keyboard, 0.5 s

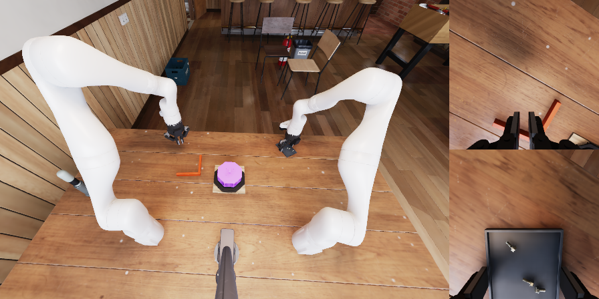R 385 804 651, 0 100 0, 89 0 45, 78. L -238 658 579, 0 100 0, 89 0 46, 11. Camera 819, 0 79 62, 100 0 0

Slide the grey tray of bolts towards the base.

R> a91 r3 w3 x10
